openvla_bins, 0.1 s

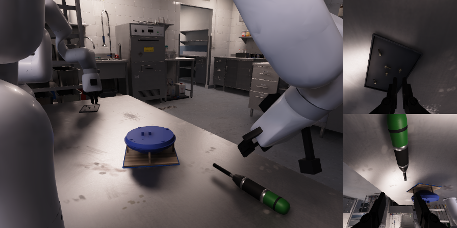R 200 72 489, -26 61 75, -90 13 -42, 56. L -453 -84 1221, 9 99 14, 83 -15 54, 10. Camera 343, 1 -95 -30

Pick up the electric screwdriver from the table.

131 135 124 136 119 129 160 128 128 128 128 128 128 29
